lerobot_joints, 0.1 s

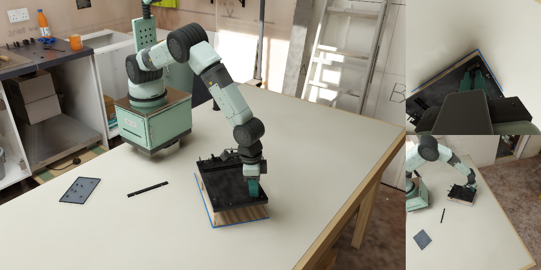R joints 15 58 11 85 -10 33 -33, 571 -88 91, 9 6 -99, 53 -85 0, 12. Camera 1074 -875 838, -59 64 -50, 75 66 -3
{"j1.pos": 14.7, "j2.pos": 57.8, "j3.pos": 11.3, "j4.pos": 85.2, "j5.pos": -9.6, "j6.pos": 33.2, "j7.pos": -32.7, "grip.pos": 13}

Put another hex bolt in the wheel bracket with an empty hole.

{"j1.pos": 14.9, "j2.pos": 57.0, "j3.pos": 11.5, "j4.pos": 85.6, "j5.pos": -9.5, "j6.pos": 33.7, "j7.pos": -32.8, "grip.pos": 13}
